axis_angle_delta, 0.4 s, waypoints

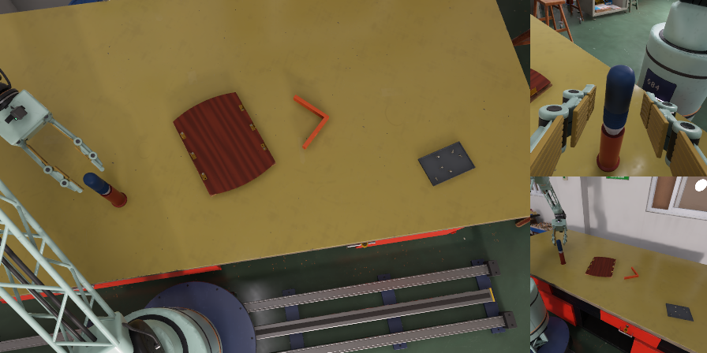R 497 117 197, -66 -59 -46, -66 75 -1, 61. Base. Camera 107 -308 1235, 30 -3 -95, -13 -99 -1

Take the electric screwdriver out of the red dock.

position: -1.7 -1.5 -1.3; rotation: 0.87 0.05 -0.50 0.7
base: 0.0 0.0 0.0
